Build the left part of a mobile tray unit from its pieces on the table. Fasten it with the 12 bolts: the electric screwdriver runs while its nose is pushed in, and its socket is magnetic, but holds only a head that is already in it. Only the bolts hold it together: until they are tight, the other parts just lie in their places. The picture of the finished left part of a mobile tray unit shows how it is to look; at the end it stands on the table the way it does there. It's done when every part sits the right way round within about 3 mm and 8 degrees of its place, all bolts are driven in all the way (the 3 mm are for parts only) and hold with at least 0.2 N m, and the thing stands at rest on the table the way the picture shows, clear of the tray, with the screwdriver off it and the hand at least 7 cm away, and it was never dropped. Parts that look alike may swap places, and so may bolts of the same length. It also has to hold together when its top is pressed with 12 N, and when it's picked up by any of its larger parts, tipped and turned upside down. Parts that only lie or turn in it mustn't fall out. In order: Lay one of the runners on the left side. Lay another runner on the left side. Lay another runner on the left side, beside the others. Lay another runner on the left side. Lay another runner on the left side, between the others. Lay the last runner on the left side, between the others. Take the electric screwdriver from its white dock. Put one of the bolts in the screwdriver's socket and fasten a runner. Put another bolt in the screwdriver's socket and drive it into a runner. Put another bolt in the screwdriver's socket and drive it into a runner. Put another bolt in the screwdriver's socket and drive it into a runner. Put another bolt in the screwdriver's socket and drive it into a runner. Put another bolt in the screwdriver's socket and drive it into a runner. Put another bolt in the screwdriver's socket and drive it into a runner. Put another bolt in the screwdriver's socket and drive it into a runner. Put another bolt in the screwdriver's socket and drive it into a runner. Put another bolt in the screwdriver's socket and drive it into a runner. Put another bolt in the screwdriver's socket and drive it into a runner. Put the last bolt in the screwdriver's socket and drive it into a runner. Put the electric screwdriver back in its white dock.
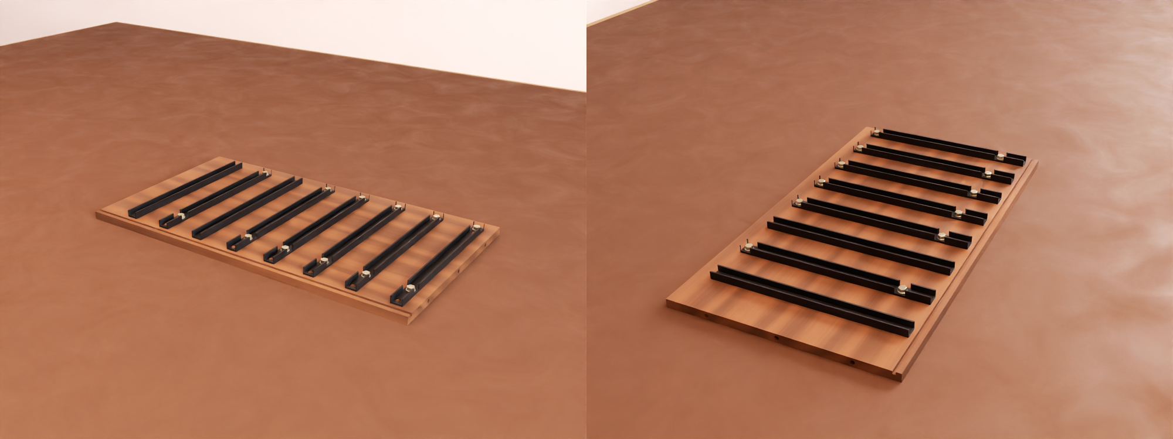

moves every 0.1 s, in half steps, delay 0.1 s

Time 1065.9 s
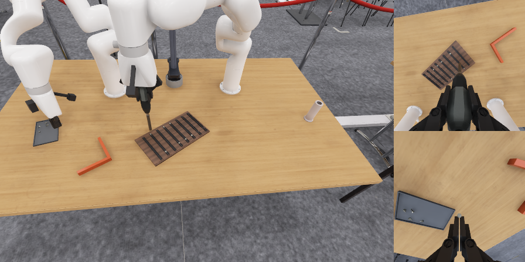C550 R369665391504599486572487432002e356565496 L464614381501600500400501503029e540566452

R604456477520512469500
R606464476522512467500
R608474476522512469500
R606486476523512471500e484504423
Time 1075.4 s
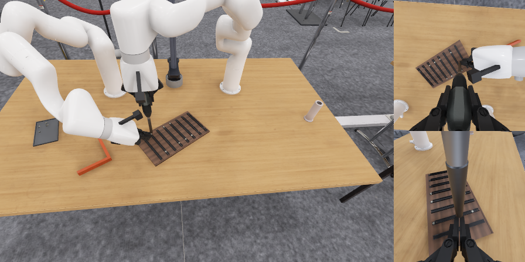C550 R460666379572561532540501408002e352586432 L465619380501600501402502479029e540565453

L500504500500476500500
L500504500500480498500
hold
L500504500500496500500
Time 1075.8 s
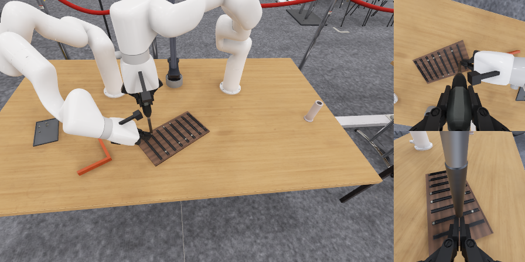C550 R461666379572562532540501408002e352586432 L464619381502600501406502465029e540565453

hold
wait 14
L500502500
L500498500
L500496500500506500500
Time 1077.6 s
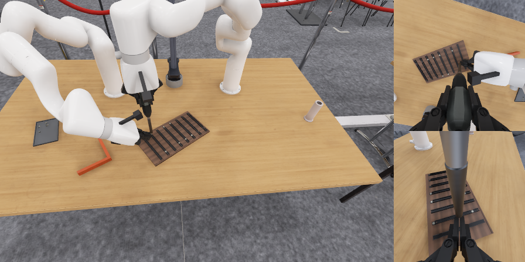C550 R461666379572562532540501408002e352586432 L465619380502600501406502465029e540565453

L498496500500520500500
L498498498500528500500
hold
L502500498498506500500
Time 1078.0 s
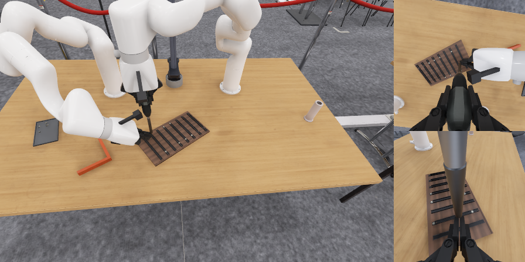C550 R461665379572561532540501408002e352586432 L464619380502600501402502478029e540566453

L502502500
L500500502500496500500
L500498500500486500500
L502500500500478500500
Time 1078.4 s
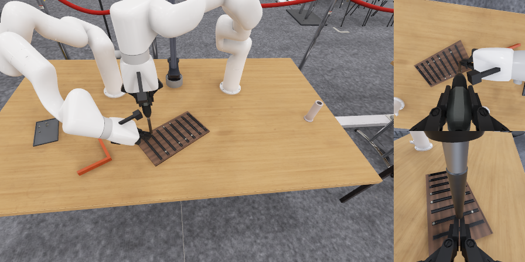C550 R461665379572561532540501408002e352586432 L464619380501600501403501474029e540565453

L500500500500476498500
L502500500500474498500
L502500502500476498500
L502500500500480500500
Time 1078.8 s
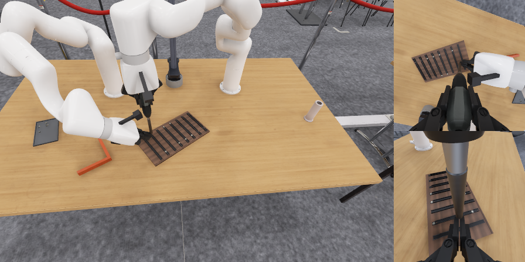C550 R461665379572561532540501408002e352586432 L465619380501600501410502457029e540565454

L502500500500488498500
hold
hold
hold
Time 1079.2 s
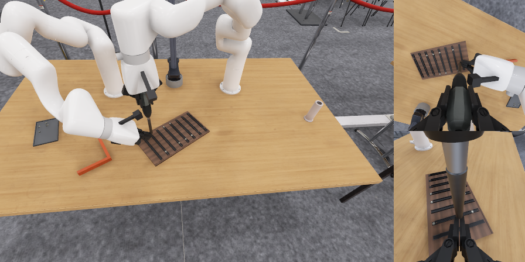C550 R461666379572561532540501408002e352586432 L465619380501600501412501453029e540565454

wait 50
R500500500500500500514
R500500500500500500503
R498500500 L502500502
R496502499 L501496504
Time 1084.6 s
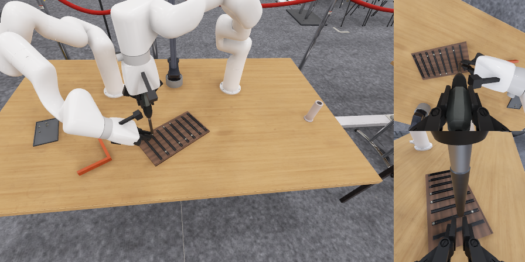C550 R460666379572561532540501408019e352586433 L465620380502600501412503452029e540565454

R494504501 L503494508
R494506503500502502500 L512494513500500502500
R501506510499508506531 L519496524
R511504523497514510500 L529500541
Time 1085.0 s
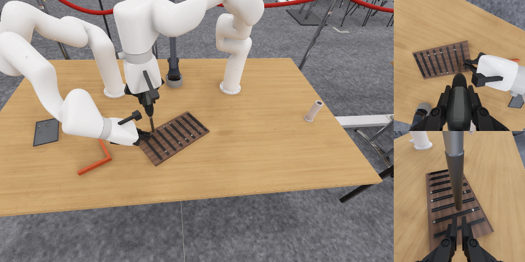C550 R460667380572563530537502407009e352585434 L468619383502600501412502452029e543562457

R523504537498520512500 L532506558
R537508550498526516500 L537510572
R548514560496530519500 L541518582
R550520564494532517500 L539528586
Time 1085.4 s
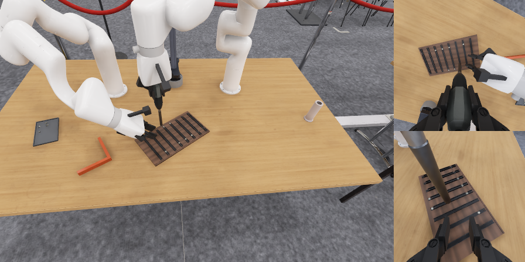C550 R467668389568571517520503402039e358574438 L475622398501600501412501453029e550553473

R549528564496534517500 L541534587
R546534561496532515500 L541536587
R538536548493526511500 L538536576
R529540539495520509500 L532538562
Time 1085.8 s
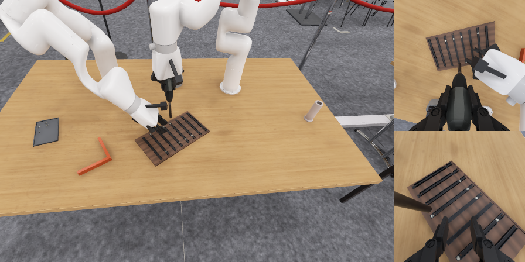C550 R476675402562578501499502400039e372566437 L483630416501600501412502453029e555549492

R519536522497516506500 L522534544
R512532515 L514534528
R502526504 L508530515
R498518500 L503524506
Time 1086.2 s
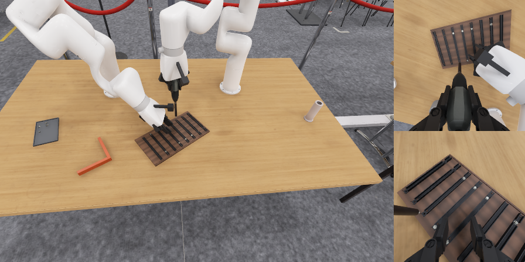C550 R479682404560580495492500400039e381566432 L487637422501600501412502453029e557549497

R500510500 L500518502
L498512498
L500506500
hold
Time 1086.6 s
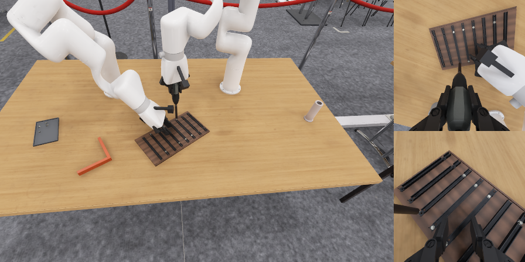C550 R479683404560580495492500400039e381567431 L487641422502600501412502453029e556549496

hold
hold
hold
hold
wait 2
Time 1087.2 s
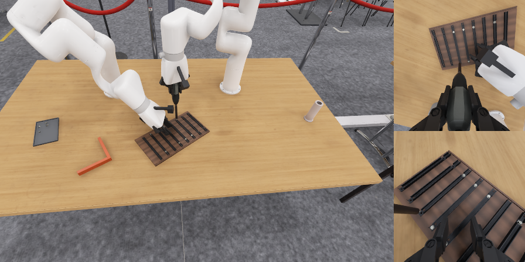C550 R479683404560580495492500400039e381567431 L487641422501600501412502453029e556549497

hold
hold
hold
hold
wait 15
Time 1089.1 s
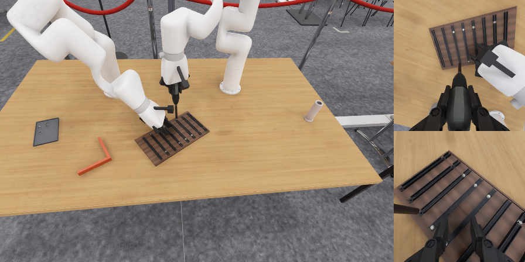C550 R479683404560580495492500400039e381567431 L487641422501600501412502453029e556549497

hold
hold
hold
hold
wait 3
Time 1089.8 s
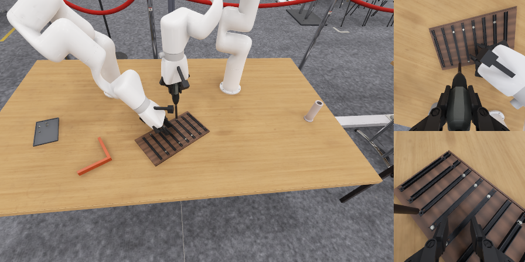C550 R479683404560580495492500400039e381567431 L487641422501600501412502453029e556549497

hold
hold
hold
hold
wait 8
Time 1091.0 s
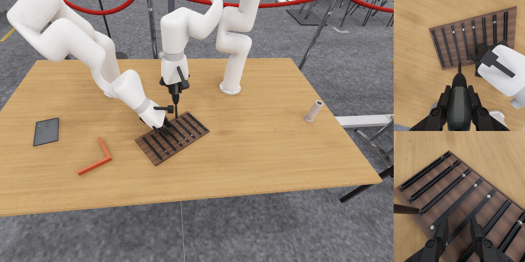C550 R479683404560580495492500400039e381567431 L487641422501600501412502453029e556549497

hold
hold
hold
hold
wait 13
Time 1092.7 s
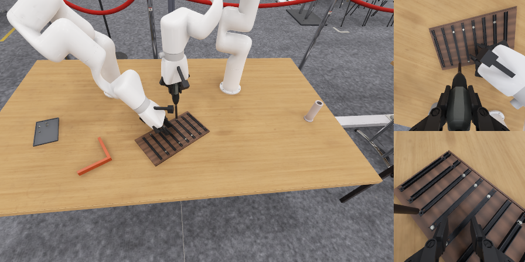C550 R479683404560580495492500400039e381567431 L487641422501600501412502453029e556549497

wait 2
R500502500 L498500500
R500504500 L498504500
R500504500 L496506501
R500506500 L498506502
R500510502 L500504502
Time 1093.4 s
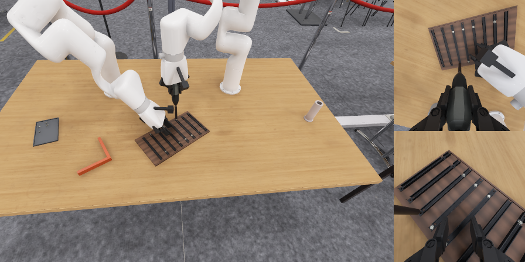C550 R479683404560580495492500400039e381567431 L486642422501600501412502453029e556549496

R500512502 L500504502
R500514502 L500504500
hold
R500514502500502500497
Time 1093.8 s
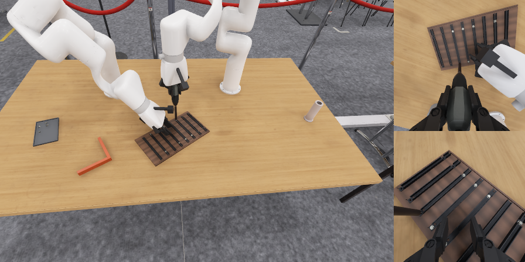C550 R479683404560580495492500400040e381568430 L486643423501600501412501453029e556549496

hold
hold
L500498500502500498500
R500514502500500500490
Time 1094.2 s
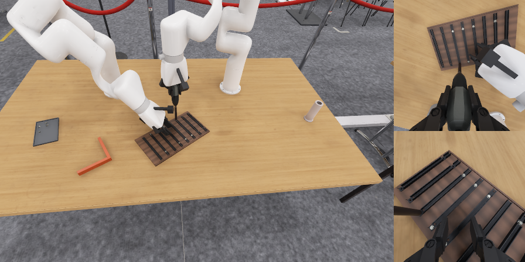C550 R479683404560580495492500400039e381568430 L486643423501600501412501453029e556549496

R500514502500500500490
R500514502500502500505
R500516502500502500507
hold
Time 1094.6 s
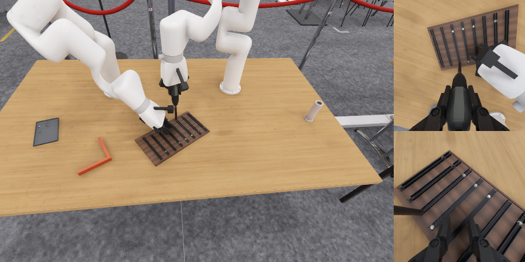C550 R479683404560580495492500400031e381567431 L486643423502600501412502453029e556549496

hold
hold
hold
hold
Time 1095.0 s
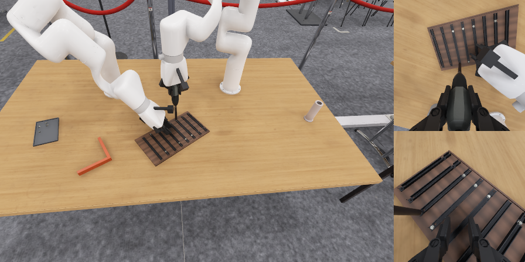C550 R479683404560580495492500400033e381568430 L486643423502600501412502453029e556549495

hold
R499514506
hold
hold
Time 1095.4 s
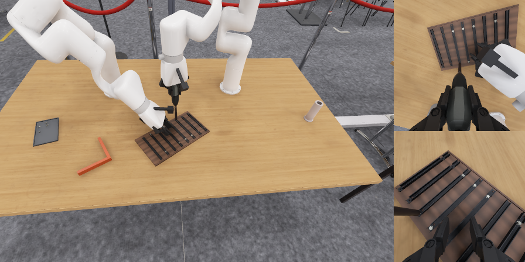C550 R479683404560579495492500400039e381568430 L486643423502600501412502453029e556549495

hold
hold
hold
hold
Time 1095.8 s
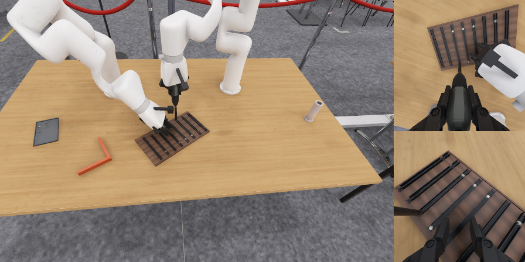C550 R479683404561579495492500400039e381568430 L486643423502600501412502453029e556549496

hold
hold
R499512506 L502504502
R499510506 L502512504
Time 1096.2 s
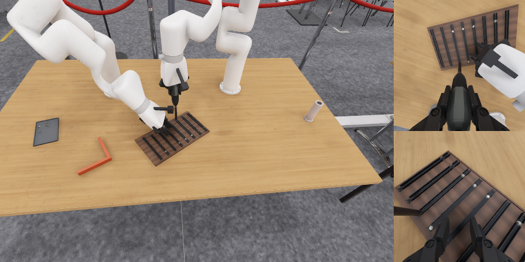C550 R479683404561579495492500400039e381568430 L486643423502600501412502453029e556549496

R499508504 L504514503
L505516505
R498506502 L505516505
L502514504
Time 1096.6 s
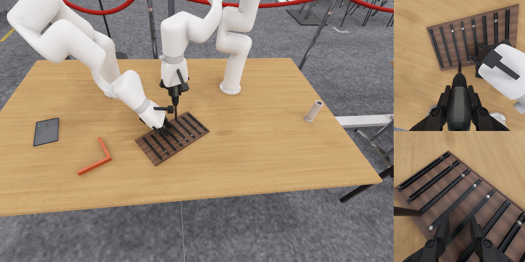C550 R479683404560579495492499400038e381568430 L486644423501600500412501453029e556549496

L502514504
hold
hold
hold
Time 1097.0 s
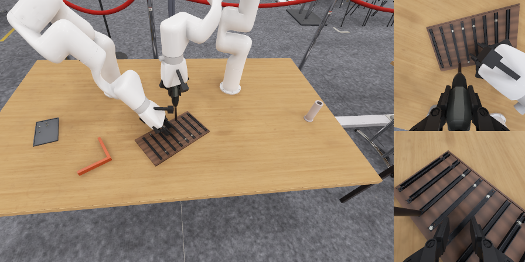C550 R479683404560579495492500400038e381568430 L486644423501600501412502453029e556549495

hold
hold
hold
hold
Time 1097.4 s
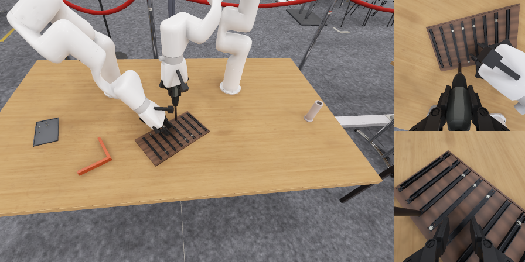C550 R479683404560579495492500400038e381568430 L486644423501600501412502453029e556549495

L504512503
hold
L502514504
hold
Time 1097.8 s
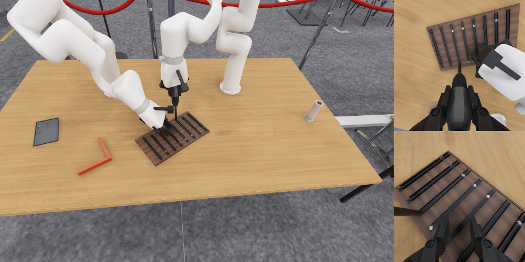C550 R479683404560579495492500400038e381568430 L486645423501600501412502453029e556549495

hold
hold
hold
L504512503
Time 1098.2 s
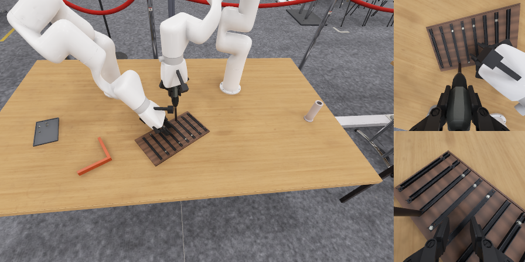C550 R479683404560579495492500400038e381568430 L486645423502600501412502453029e556549495

hold
hold
hold
hold
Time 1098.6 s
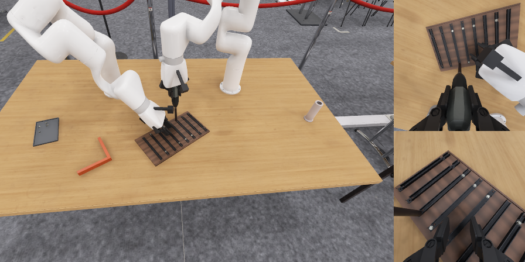C550 R479683404560579495492500400038e381568430 L486645423501600501412502453029e556549495

hold
hold
hold
hold
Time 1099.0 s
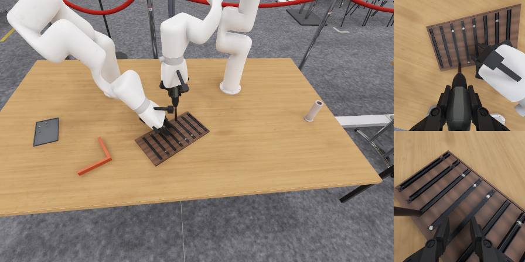C550 R479683404560579495492500400038e381568430 L486645423501600501412502452030e556549495

hold
hold
hold
hold
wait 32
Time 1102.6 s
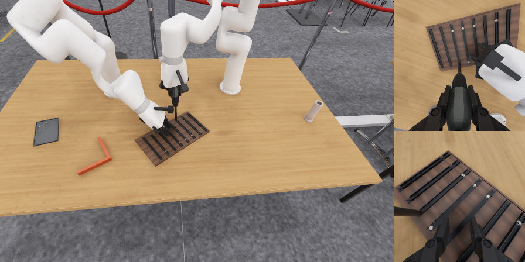C550 R479683404560579495492500400038e381568430 L486645423501600501412502453030e556549495

hold
hold
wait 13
L502506504
L502500502
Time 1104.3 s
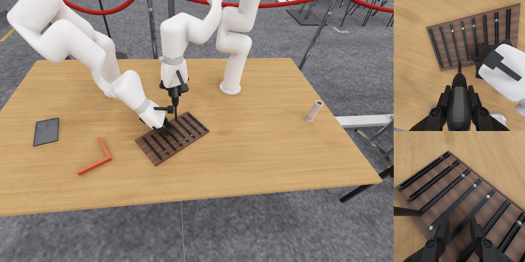C550 R479683404560579495492500400038e381568430 L486645423501600501412502453030e556549495

L502492502
L500482500
L500468500
R498504502 L498460496
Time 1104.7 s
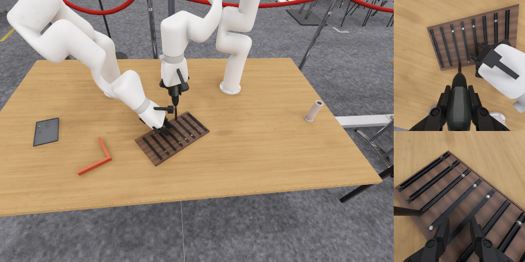C550 R479683404560579495492500400038e381568430 L486641423502600501412502453030e556549496

R498498502 L499464496
R496488502 L500472498
R494472499500500502500 L500480500
R483460492499498504500 L498490500
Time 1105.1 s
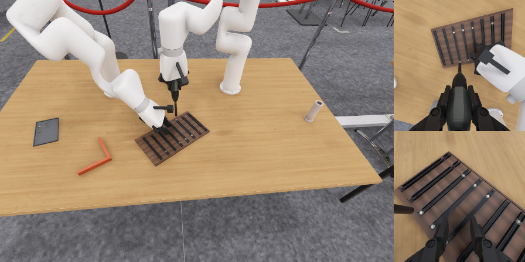C550 R478681404560580495492500400038e380565434 L486636422502600501412503453030e556549497

R470452490497496506500 L496492497
R452452486495494511500 L492488485
R433454482494492513472 L486480472
R413462479492492517500 L478470454
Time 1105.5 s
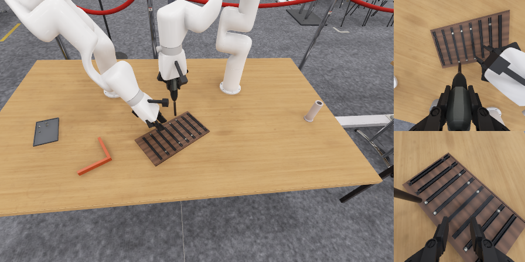C550 R468671401554584493495495400038e374558451 L485633419502600501412503453030e556549494

R400466478492490519500 L468460442
R396462477492488519500 L463452428
R392458475492488519500 L458446421500500502500
R395460481493488521500 L457450419
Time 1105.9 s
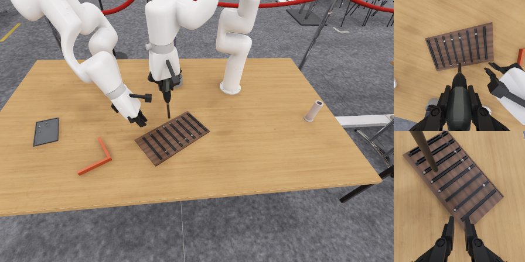C550 R447663397543590491504488401010e366556471 L477624405502600502412503453030e552551479

R389466482493490521500 L459452415
R389472486495488521500 L459458418
R388478488495488521500 L458462425
R384484493495488523500 L464472436
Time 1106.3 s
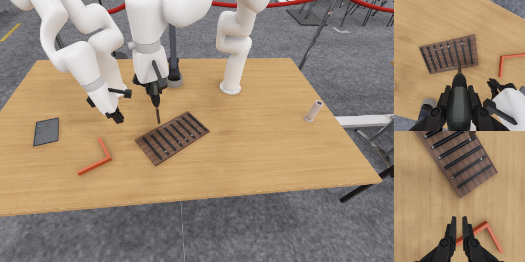C550 R424657394530595489513484402010e361559487 L469615388502600502412503453030e544559461

R389490496495488523500 L474484451
R385492499495490521500 L484494468
R383496503497488521500 L490500485
R386502508497488523500 L495502493
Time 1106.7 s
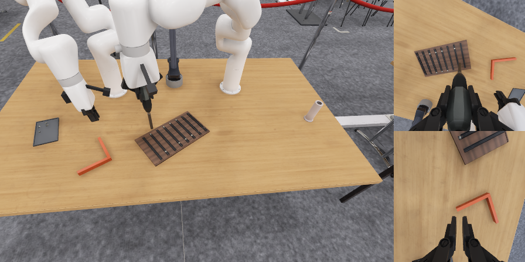C550 R401656394517598487524483404010e361562498 L465614381502600502412502452030e539565454

R382508511497488523500
R387512514497488523500 L500500500
R391516516497488523500
R396524519497488523500
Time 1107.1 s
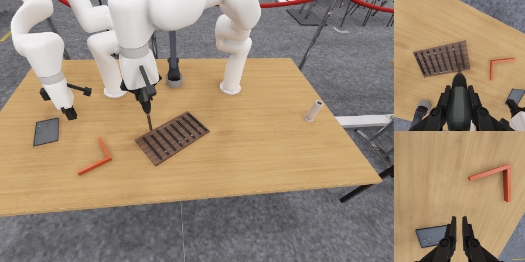C550 R377658397503599485535485407010e364564506 L465615381501600502412502452030e539566453

R396532525499490522500e516500518
R398536525499490522500
R396538525499488522500
R403538527499488522500
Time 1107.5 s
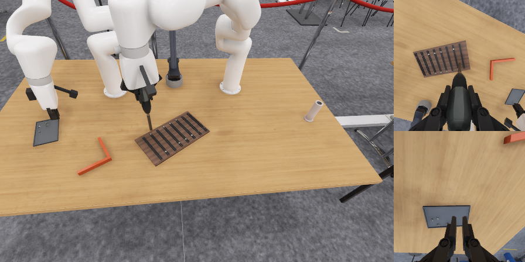C550 R355666402488598484544491411010e367562507 L465615381501600502412502452030e539565454

R405538530499490522500
R412538525499490520500
R422540520500490516500e504480455
R441542514500494512500
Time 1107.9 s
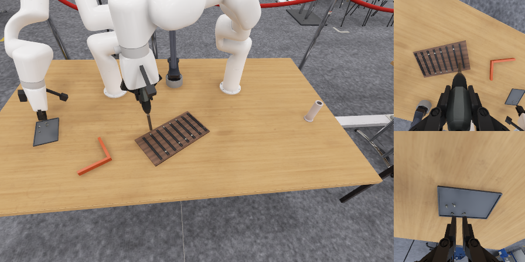C550 R337674408477596483551498414010e370558501 L465615381501600502412502452030e539565454

R459544511499496510500
R480534505
R492526503
R498516502
